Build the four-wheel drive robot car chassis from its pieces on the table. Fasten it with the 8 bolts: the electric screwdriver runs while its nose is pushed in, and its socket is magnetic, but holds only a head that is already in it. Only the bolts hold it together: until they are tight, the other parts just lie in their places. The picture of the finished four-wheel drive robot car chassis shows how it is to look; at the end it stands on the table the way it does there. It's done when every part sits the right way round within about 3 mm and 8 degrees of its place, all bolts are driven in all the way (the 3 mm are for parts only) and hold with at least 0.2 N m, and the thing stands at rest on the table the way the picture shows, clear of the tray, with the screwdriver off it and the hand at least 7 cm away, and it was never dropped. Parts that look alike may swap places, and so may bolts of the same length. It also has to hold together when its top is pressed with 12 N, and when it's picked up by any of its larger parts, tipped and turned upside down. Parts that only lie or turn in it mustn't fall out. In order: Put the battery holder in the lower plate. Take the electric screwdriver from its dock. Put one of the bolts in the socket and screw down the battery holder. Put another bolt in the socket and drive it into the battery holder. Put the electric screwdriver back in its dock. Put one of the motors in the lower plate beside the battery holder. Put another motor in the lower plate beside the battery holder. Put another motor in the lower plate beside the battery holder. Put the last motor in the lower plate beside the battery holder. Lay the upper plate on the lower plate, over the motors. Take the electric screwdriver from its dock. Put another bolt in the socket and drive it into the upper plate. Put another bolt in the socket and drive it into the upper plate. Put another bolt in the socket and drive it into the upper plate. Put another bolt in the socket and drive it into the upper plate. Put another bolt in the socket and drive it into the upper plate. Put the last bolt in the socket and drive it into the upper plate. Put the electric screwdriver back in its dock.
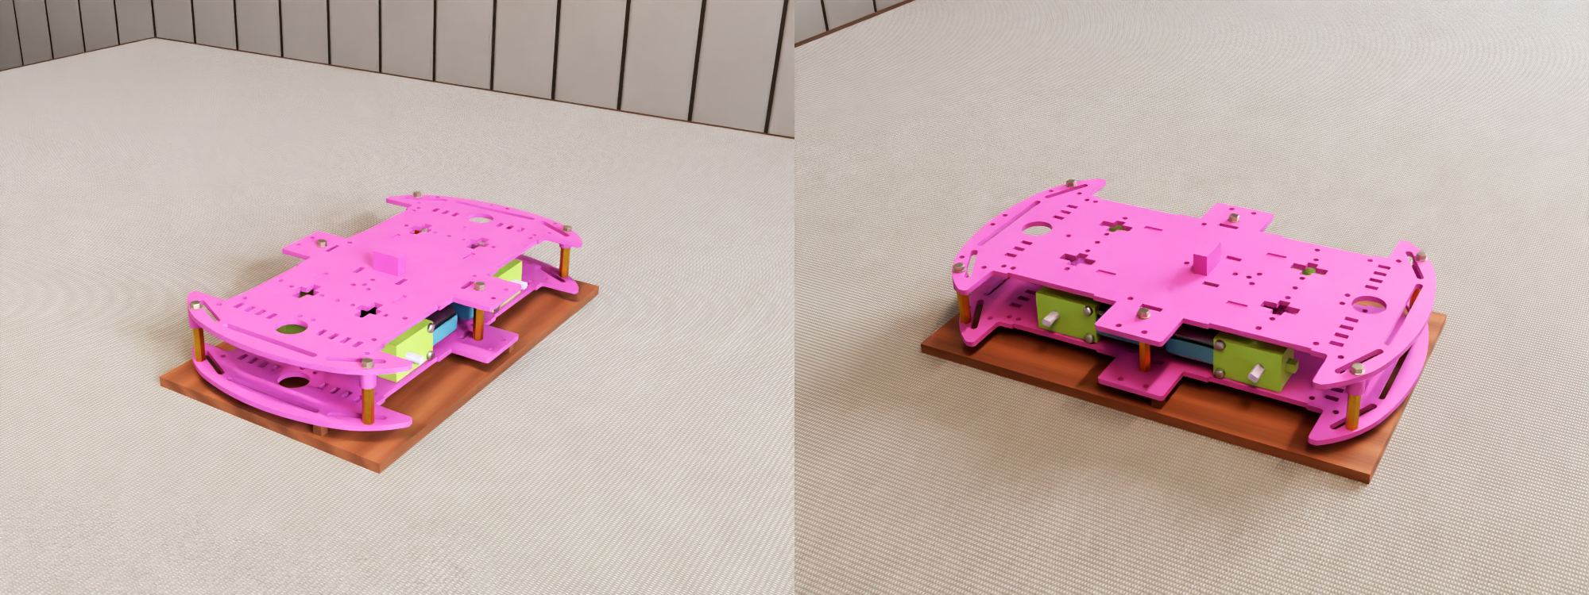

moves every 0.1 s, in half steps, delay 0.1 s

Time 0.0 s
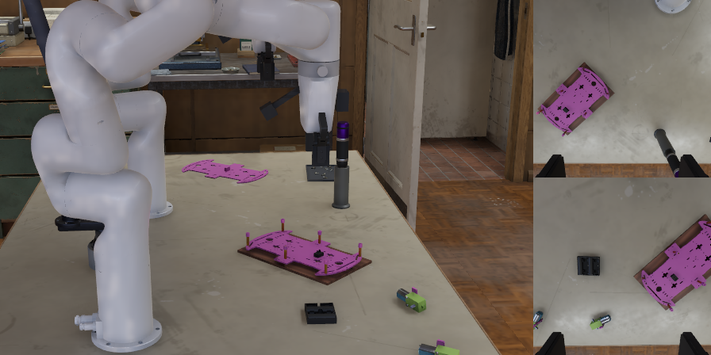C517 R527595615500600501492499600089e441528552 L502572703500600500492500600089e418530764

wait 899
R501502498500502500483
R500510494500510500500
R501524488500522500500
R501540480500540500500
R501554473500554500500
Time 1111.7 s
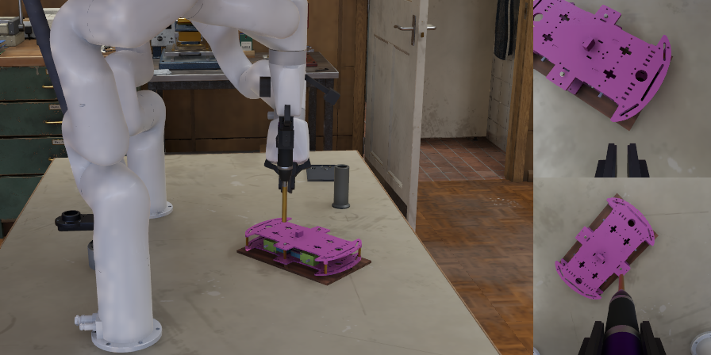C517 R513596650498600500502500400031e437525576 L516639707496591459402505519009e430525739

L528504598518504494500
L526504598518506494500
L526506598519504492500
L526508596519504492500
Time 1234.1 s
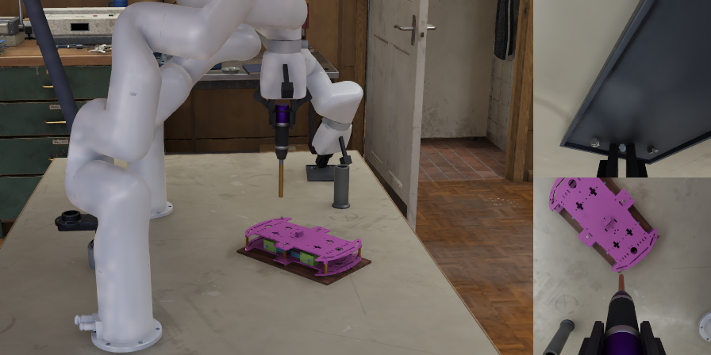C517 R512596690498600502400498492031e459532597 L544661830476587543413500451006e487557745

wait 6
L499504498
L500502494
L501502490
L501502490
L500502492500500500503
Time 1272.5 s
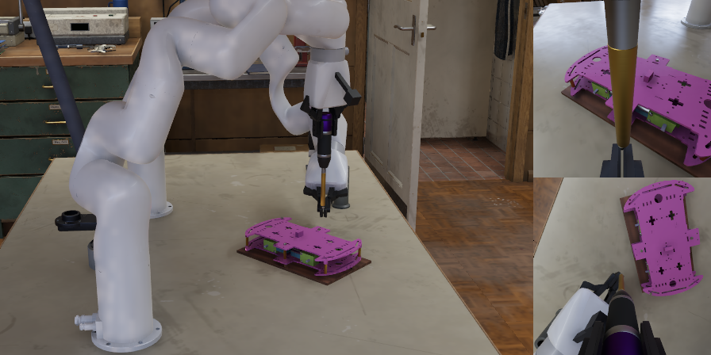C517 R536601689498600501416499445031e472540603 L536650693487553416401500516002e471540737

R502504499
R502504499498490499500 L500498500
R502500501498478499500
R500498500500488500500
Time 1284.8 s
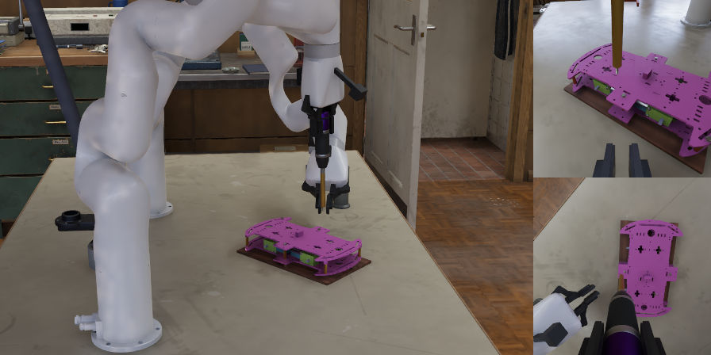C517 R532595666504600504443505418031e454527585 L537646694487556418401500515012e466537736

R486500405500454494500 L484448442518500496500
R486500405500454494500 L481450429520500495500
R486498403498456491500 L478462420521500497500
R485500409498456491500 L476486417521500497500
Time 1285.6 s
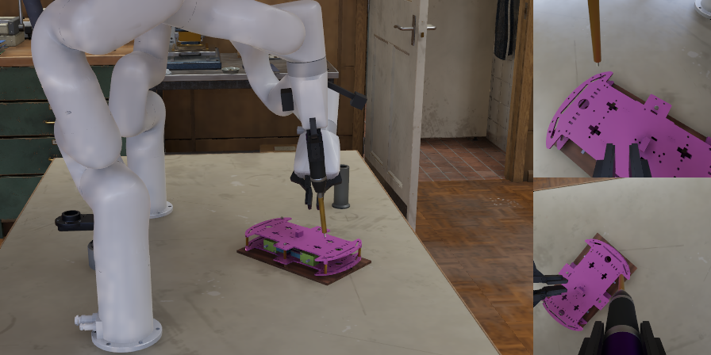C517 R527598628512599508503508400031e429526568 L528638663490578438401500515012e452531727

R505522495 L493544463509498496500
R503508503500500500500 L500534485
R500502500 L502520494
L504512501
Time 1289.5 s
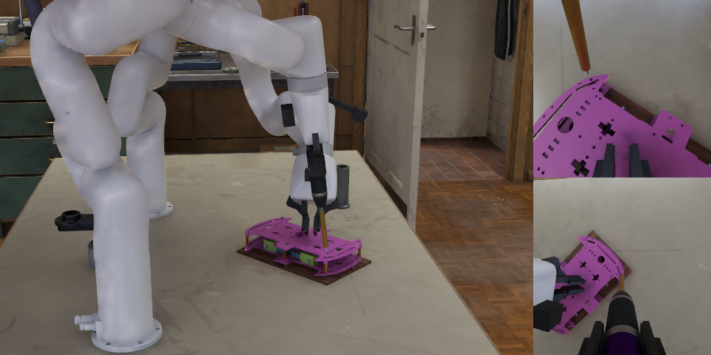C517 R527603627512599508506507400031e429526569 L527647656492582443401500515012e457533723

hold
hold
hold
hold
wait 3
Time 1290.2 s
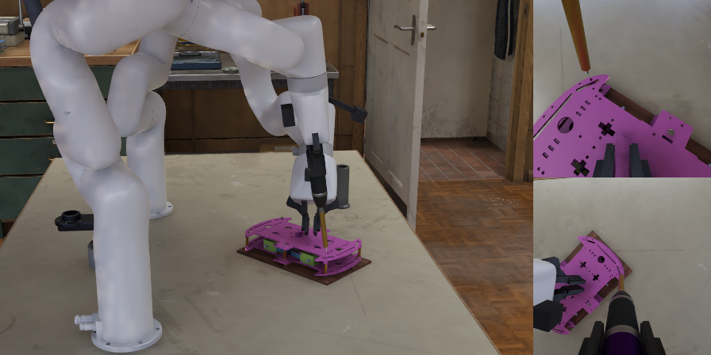C517 R527603627512599508506507400031e429526569 L527647656492582443401500515012e457533723

hold
hold
hold
hold
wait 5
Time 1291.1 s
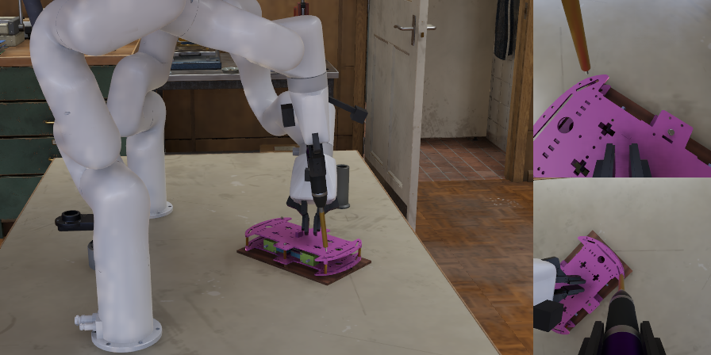C517 R527603627512599508506507400031e429526569 L527647656492582443401500515012e457533723

hold
hold
hold
hold
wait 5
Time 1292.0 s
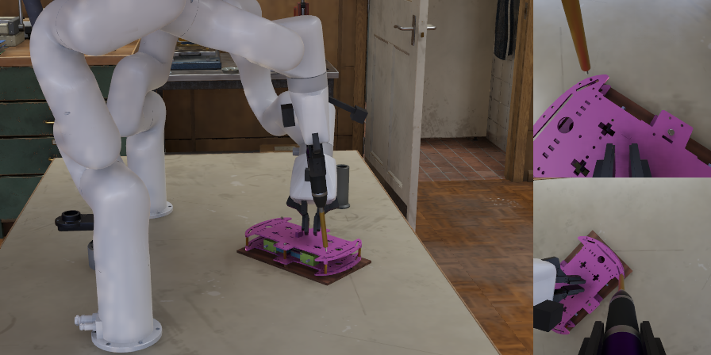C517 R527603627512599508506507400031e429526569 L527647656492582443401500515012e457533723

hold
hold
hold
hold
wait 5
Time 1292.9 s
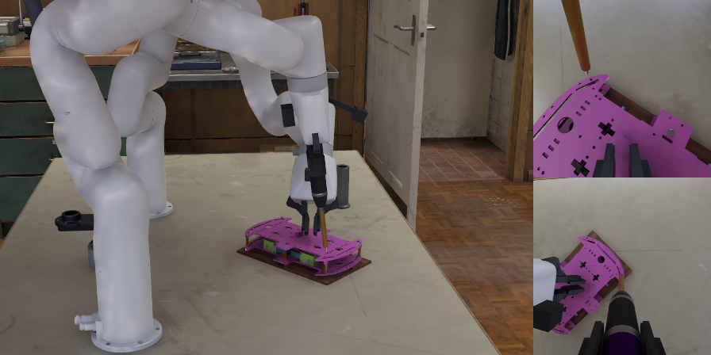C517 R527603627512599508506507400031e429526569 L527647656492582443401500515012e457533723

hold
hold
hold
hold
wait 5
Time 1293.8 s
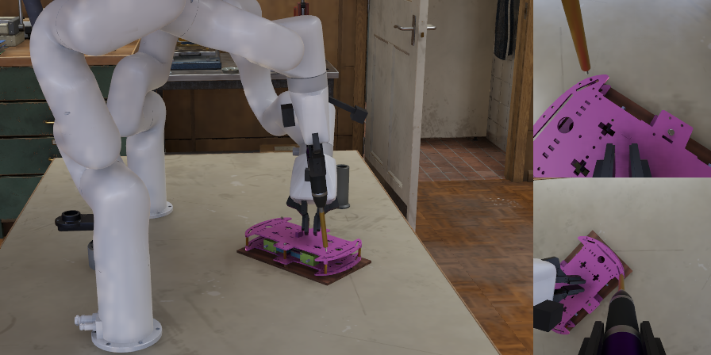C517 R527603627512599508506507400031e429526569 L527647656492582443401500515012e457533723

hold
hold
hold
hold
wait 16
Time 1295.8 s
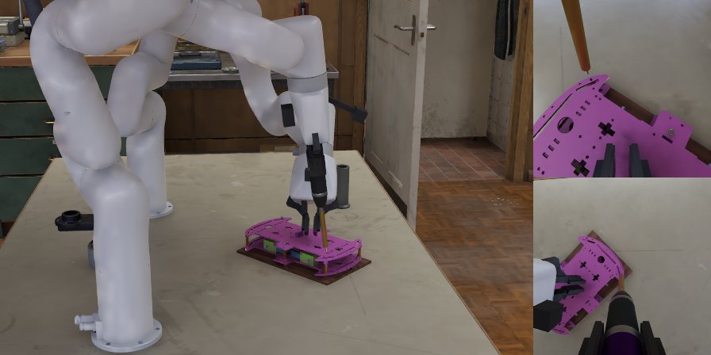C517 R527603627512599508506507400031e429526569 L527647656492582443401500515012e457533723

hold
hold
hold
hold
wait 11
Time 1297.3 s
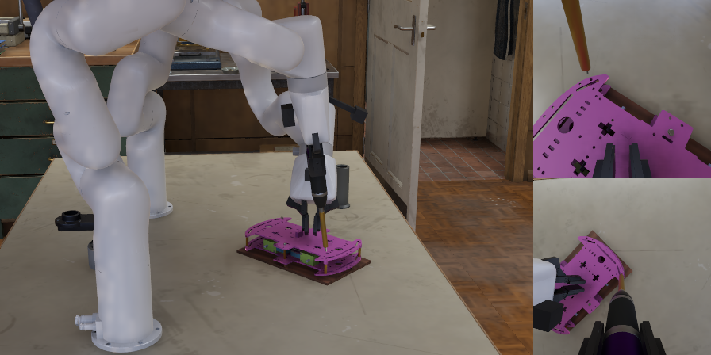C517 R527603627512599508506507400031e429526569 L527647656492582443401500515012e457533723

hold
hold
hold
hold
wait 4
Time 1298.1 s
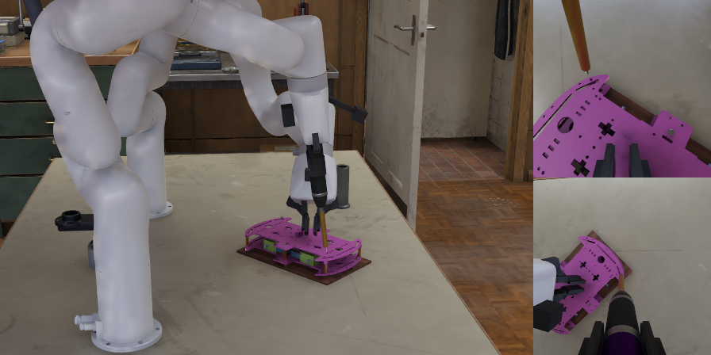C517 R527603627512599508506507400031e429526569 L527647656492582443401500515012e457533723

hold
hold
hold
hold
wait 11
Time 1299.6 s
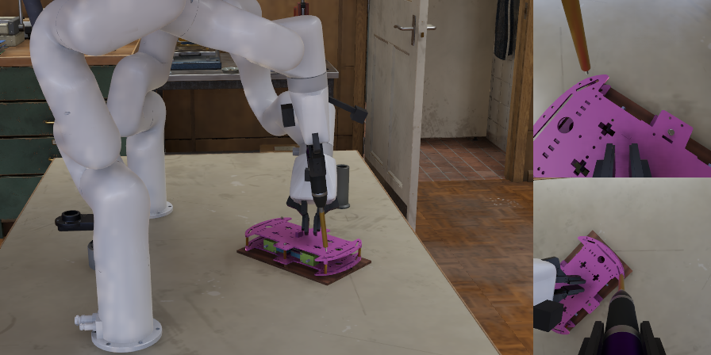C517 R527603627512599508506507400031e429526569 L527647656492582443401500515012e457533723

hold
hold
hold
hold
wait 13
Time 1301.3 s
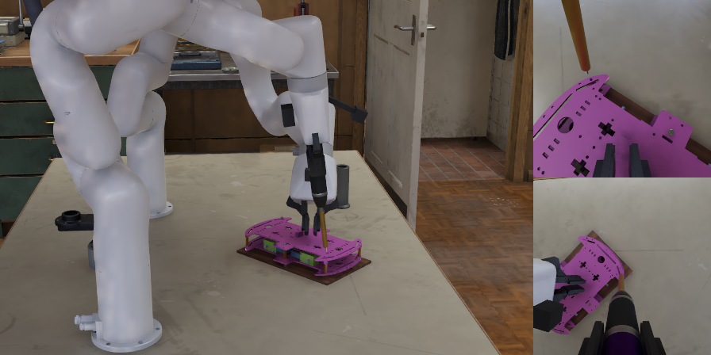C517 R527603627512599508506507400031e429526569 L527647656492582443401500515012e457533723

hold
hold
hold
hold
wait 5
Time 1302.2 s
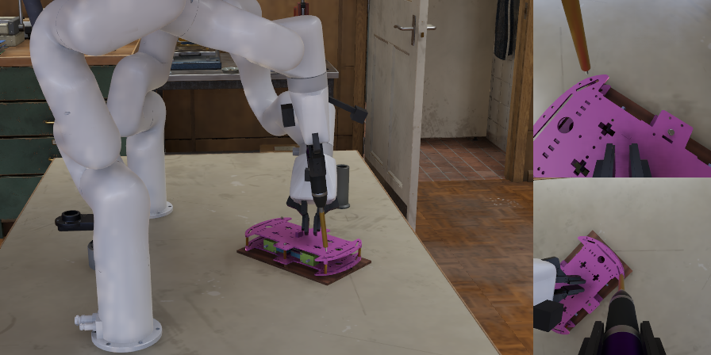C517 R527603627512599508506507400031e429526569 L527647656492582443401500515012e457533723

hold
hold
hold
hold
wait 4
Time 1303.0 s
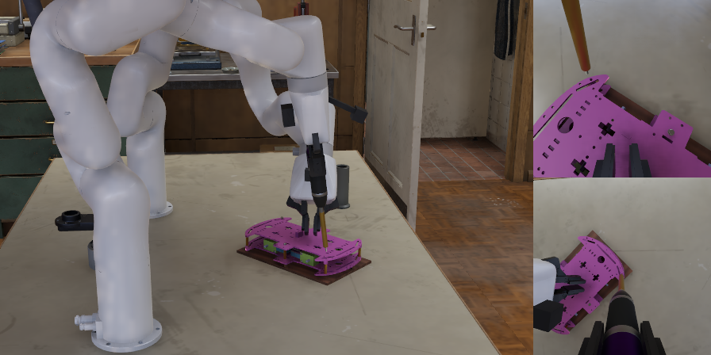C517 R527603627512599508506507400031e429526569 L527647656492582443401500515012e457533723

hold
hold
hold
hold
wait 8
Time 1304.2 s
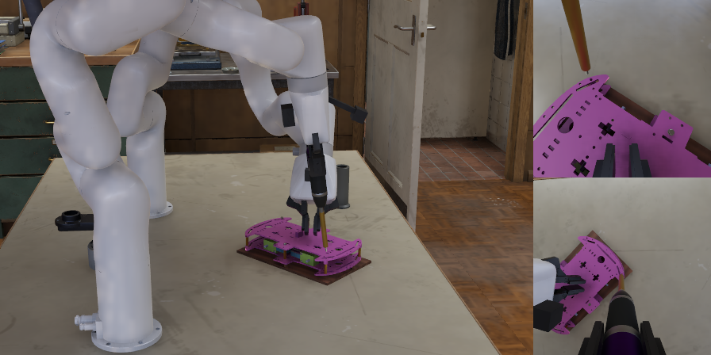C517 R527603627512599508506507400031e429526569 L527647656492582443401500515012e457533723

hold
hold
hold
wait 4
R500502500 L500504500
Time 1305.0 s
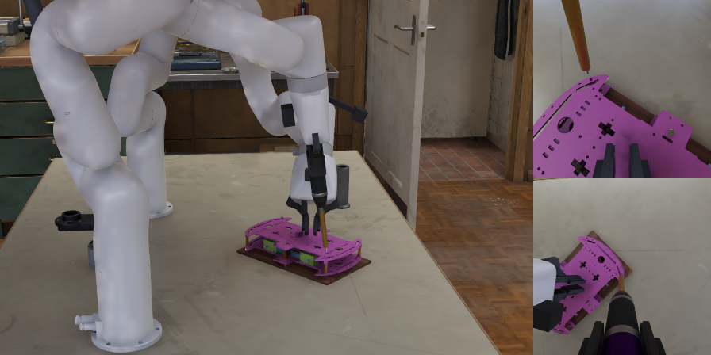C517 R527603627512599508506507400031e429526569 L527647656492582443401500515012e457533723

R500508500 L502510501502502501500
R500512500 L502514501
R501512502 L499512502
R503508503 L498510501
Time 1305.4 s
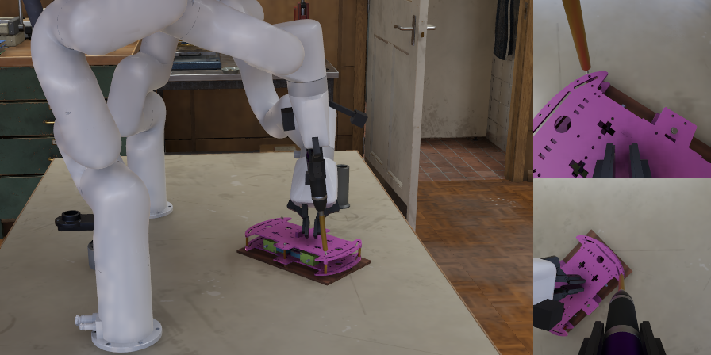C517 R528605627512599508506507400031e430526569 L527650656491582444401500516012e458534722

R500508500 L498508501
R501504498
R501502498
hold
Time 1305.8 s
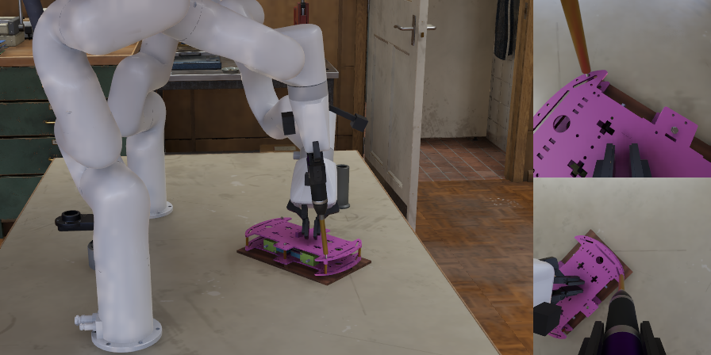C517 R528607627512599508506507400031e430526569 L527650656491582444401500516012e458534722

R500500500
R498502499
hold
R496500499
hold
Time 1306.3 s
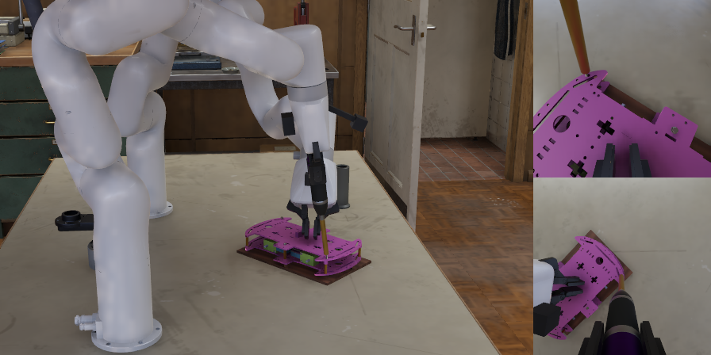C517 R527607627512599508506507400031e430526569 L527650656491582444401500516012e458534722

R498500499
R499498498
hold
R499498498
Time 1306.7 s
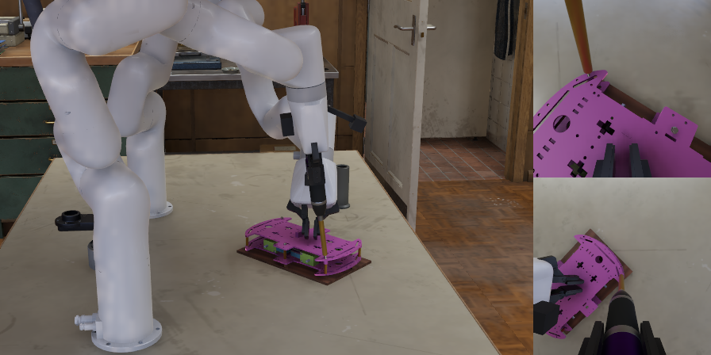C517 R527607627512599508506508400031e429526569 L527650656491582444401500516012e458534722

hold
R498500499
hold
R502500501
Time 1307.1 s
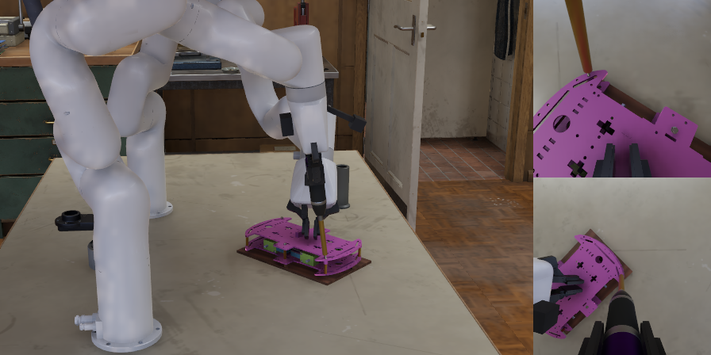C517 R527607627512599508506508400031e429526569 L527650656491582444401500516012e458534722

hold
hold
R500498500
hold
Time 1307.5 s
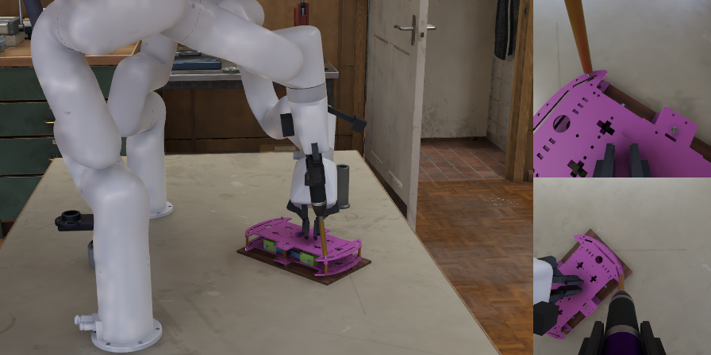C517 R527608627512599508506508400031e430526569 L527650656491582444401500516012e458534722

hold
hold
hold
hold
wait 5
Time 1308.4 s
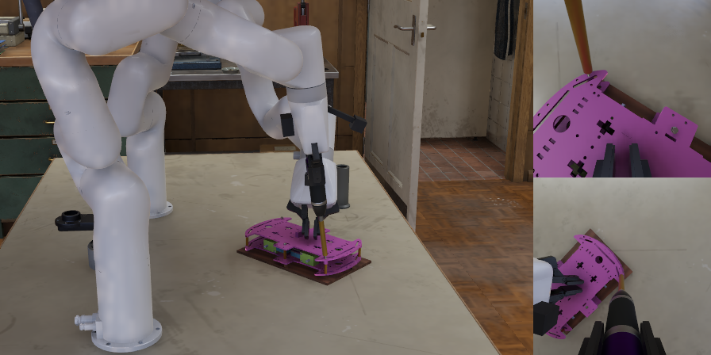C517 R527608627512599508506507400031e430526569 L527650656491582444401500516012e458534722

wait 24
R502498501498500501500
R509500504497500505500
R514500508494500509500
R518498509493500511500
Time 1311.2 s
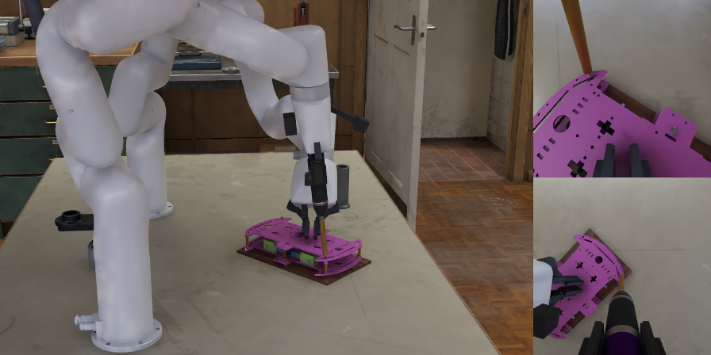C517 R529608628508599506505505400031e434525571 L527650656491582444401500516012e458534722

R518496511491500510500
R518498511491500510500
R516498510494500509500
R511498505496500507500
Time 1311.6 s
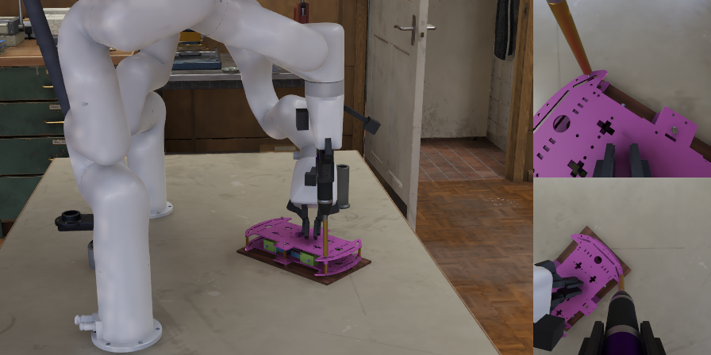C517 R533607630501600501505501400031e443525576 L527650656491582444401500516012e458534722

R508498502497500503500
hold
hold
hold
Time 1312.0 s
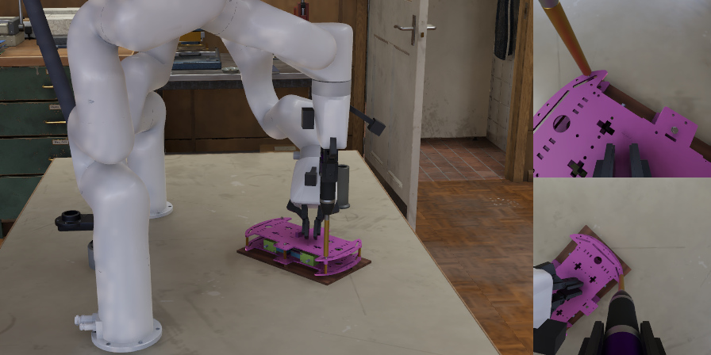C517 R533608631499600500505500400031e445525577 L527650656491582444401500516012e458534722

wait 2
R500498500
hold
R500498500498500499500
hold
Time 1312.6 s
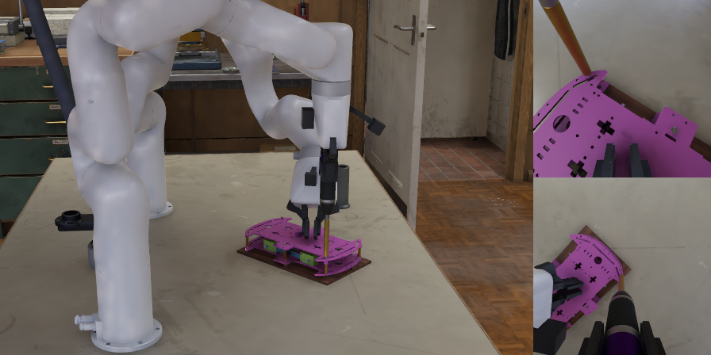C517 R533607631499600500505500400031e444525577 L527650656491582444401500516012e458534722

hold
hold
hold
hold
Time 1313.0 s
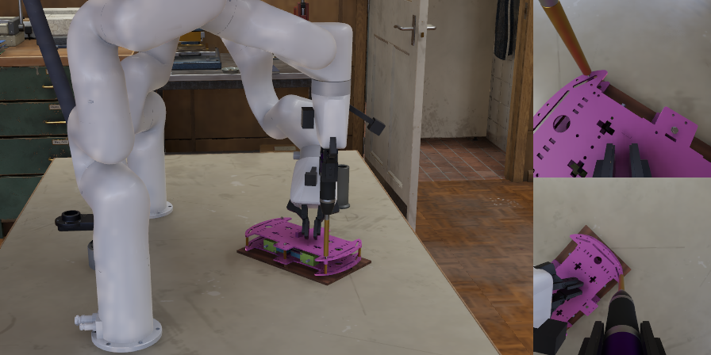C517 R533607631499600500505500400031e444525577 L527650656491582444401500516012e458534722

hold
hold
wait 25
R500500500
R499506498
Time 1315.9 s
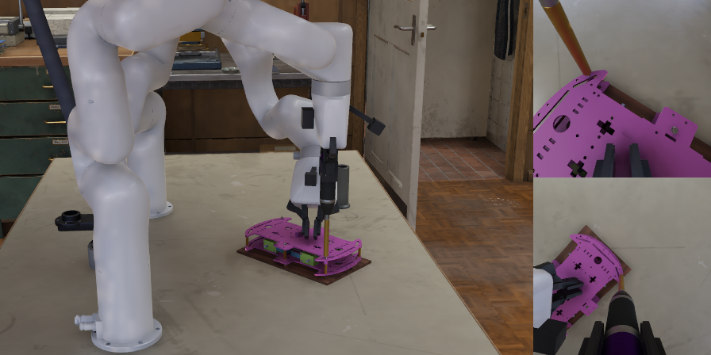C517 R533607631499600500505500400031e444525577 L527650656491582444401500516012e458534722

R499508498
R497508497
R497510497
R497510497
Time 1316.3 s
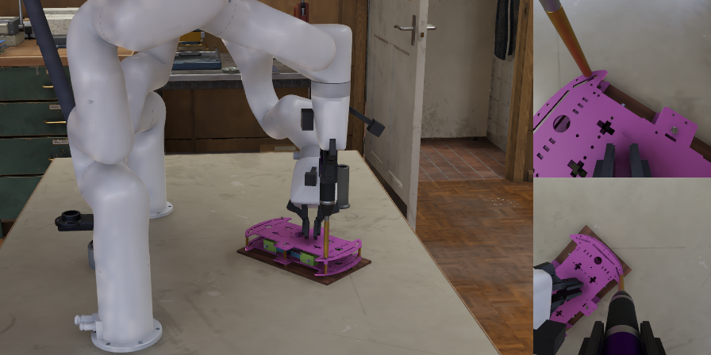C517 R533608630499600500505500400031e444525576 L527650656491582444401500516012e458534722

R497512497
R495512497
R495512497
R497514497
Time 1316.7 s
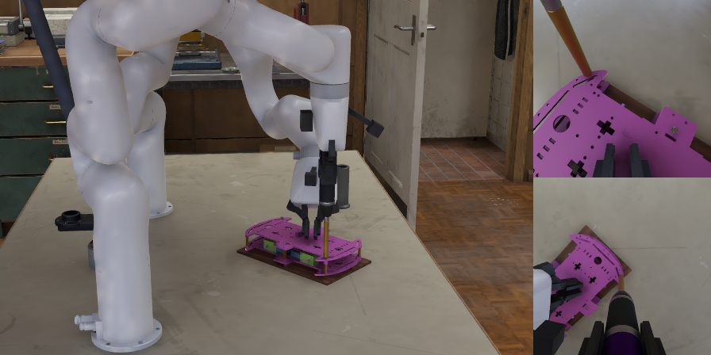C517 R533609630500600501505501400031e443525576 L527650656491582444401500516012e458534722

hold
hold
R497514497
hold
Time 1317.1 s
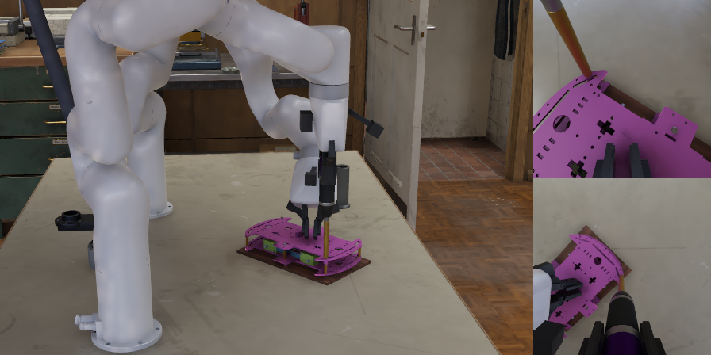C517 R533609630500600501505501400031e444525576 L527650656491582444401500516012e458534722

hold
R497514497
hold
hold
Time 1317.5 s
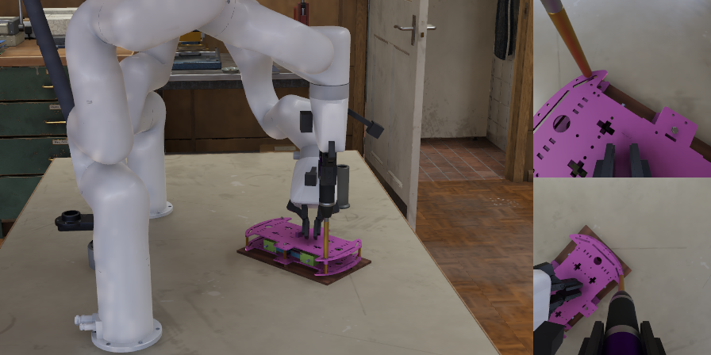C517 R533609630500600501505501400031e444525576 L527650656491582444401500516012e458534722

R497514495
hold
R497514497
R497514497
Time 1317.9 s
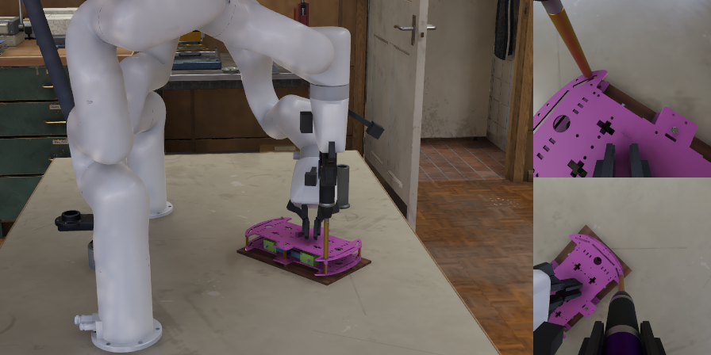C517 R533609630500600501505501400031e444525576 L527650656491582444401500516012e458534722

hold
R497514497
R497516497
hold
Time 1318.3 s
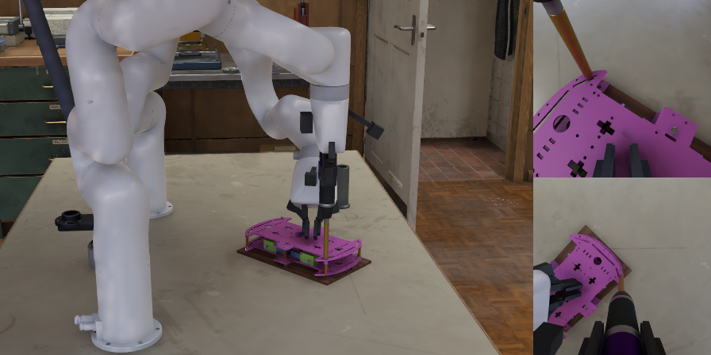C517 R533610630500600501505501400031e444525576 L527650656491582444401500516012e458534722

hold
hold
hold
hold
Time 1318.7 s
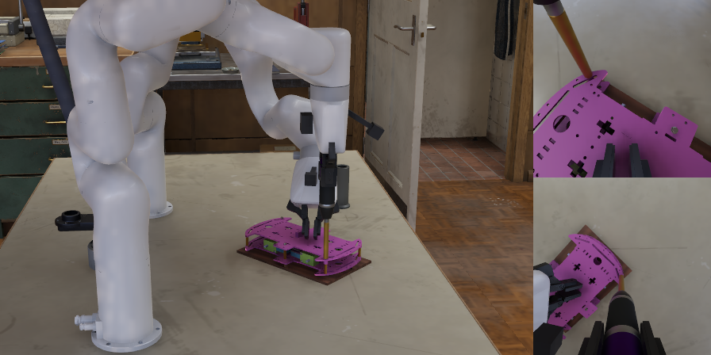C517 R533610630500600501505501400031e444525576 L527650656491582444401500516012e458534722

hold
hold
R497514497
hold
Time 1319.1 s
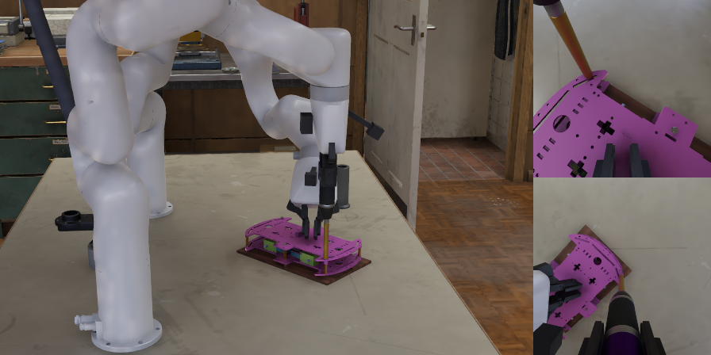C517 R533610630500600501505501400031e444525576 L527650656491582444401500516012e458534722

hold
R495514495
R495516495
hold
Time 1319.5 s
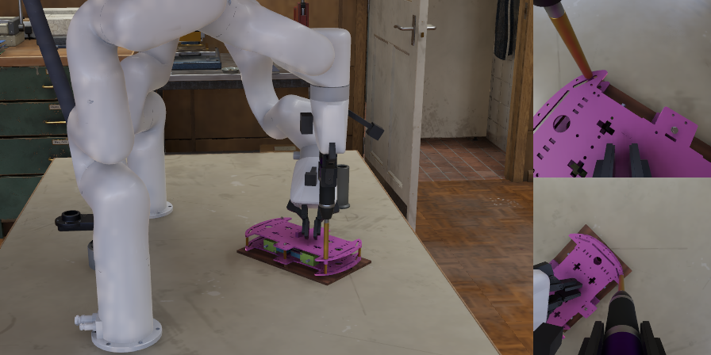C517 R533610630500600501506501400031e444525576 L527650656491582444401500516012e458534722

hold
hold
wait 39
R497512497
R499506498
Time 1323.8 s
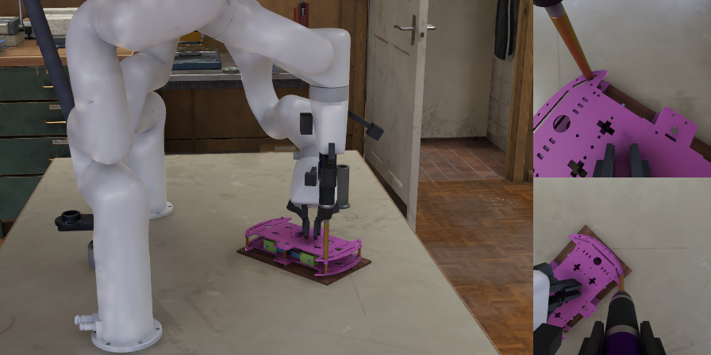C517 R533610630500600501505501400031e444525576 L527650656491582444401500516012e458534722

R501498498
R499494496
R499486496
R501470498
